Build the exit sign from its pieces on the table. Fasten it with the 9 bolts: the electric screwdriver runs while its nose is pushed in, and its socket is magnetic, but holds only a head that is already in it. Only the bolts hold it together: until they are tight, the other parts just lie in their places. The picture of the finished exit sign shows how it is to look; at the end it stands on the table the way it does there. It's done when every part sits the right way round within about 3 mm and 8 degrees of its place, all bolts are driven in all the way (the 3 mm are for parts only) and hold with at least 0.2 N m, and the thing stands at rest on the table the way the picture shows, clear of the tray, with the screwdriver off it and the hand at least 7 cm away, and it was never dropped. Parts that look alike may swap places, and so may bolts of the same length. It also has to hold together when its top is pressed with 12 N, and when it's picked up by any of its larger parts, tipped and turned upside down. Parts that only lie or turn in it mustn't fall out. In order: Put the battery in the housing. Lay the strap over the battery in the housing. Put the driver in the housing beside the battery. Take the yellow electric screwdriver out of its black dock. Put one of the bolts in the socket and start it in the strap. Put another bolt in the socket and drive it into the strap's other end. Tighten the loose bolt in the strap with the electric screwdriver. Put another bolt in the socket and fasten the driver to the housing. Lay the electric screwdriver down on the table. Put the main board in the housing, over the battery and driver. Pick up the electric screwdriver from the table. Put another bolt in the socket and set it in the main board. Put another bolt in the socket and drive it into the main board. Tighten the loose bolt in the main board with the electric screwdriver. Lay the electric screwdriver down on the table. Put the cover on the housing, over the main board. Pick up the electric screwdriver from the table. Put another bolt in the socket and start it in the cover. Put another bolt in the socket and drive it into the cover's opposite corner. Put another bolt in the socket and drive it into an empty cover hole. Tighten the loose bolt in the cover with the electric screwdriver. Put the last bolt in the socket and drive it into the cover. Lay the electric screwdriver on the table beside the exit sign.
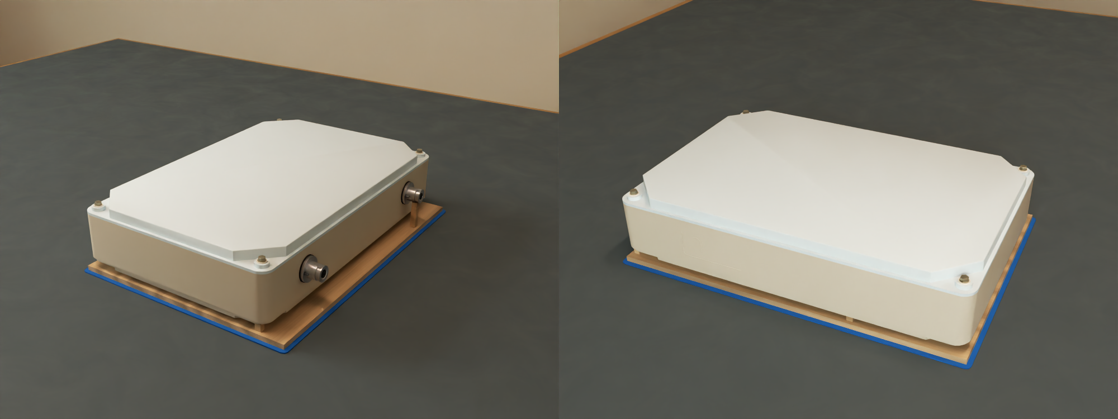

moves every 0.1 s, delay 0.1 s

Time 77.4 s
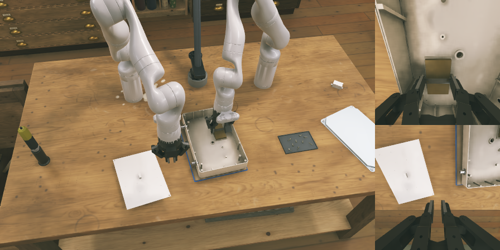C552 R487734392499600498599501515015e446623451 L537771453498600505403499477051e549626491

L499501500
L499501499
hold
L501501499
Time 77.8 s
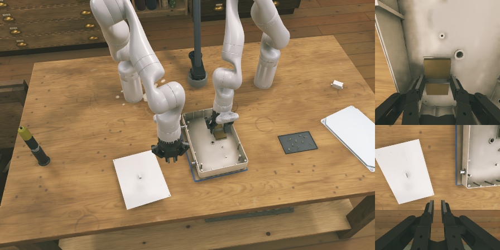C552 R487734392499600498599501515015e446623451 L536772453498600505403499477051e548626491

hold
L502501501
hold
L500501501
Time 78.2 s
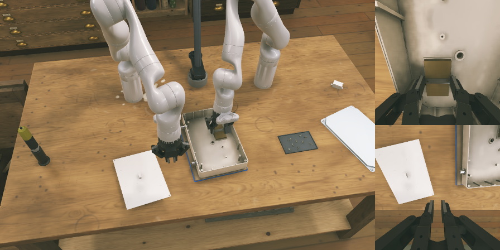C552 R487734392499600498599501515015e446623451 L537772453498600505403499477051e549626491

hold
L499501500
hold
hold
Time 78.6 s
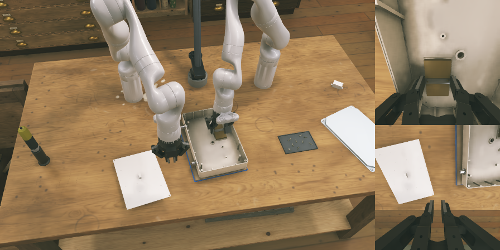C552 R487734392499600498599501515015e446623451 L537773453498600505403499477051e548626491

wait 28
L499500500500500500515
L499500500500500500510
hold
L501500499
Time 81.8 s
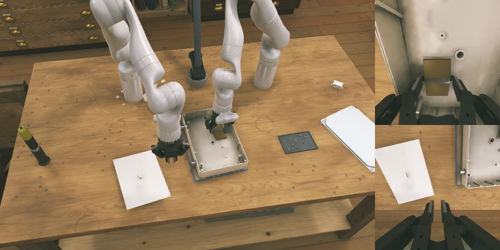C552 R487734392499600498599501515015e446623451 L536773453498600506403500477067e548627491

hold
hold
hold
L500492500
